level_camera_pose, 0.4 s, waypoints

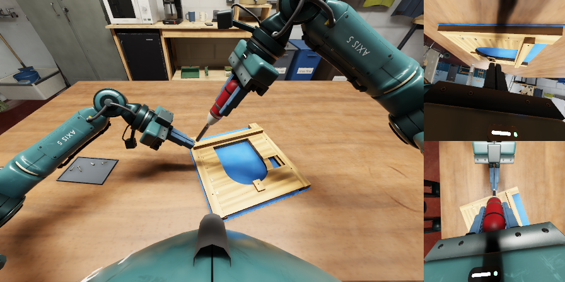R 27 190 319, -51 86 0, -19 -11 98, 34. L -64 316 319, 79 61 -1, 1 0 100, 2. Base. Head 0 44. Camera 426, 0 69 72, 100 0 0
R507548330449586500481489598034 L484579330579561499501500600002 B500500500 E500500

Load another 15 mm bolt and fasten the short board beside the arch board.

R507547330449586500481489598000 L486578330579562499501500600000
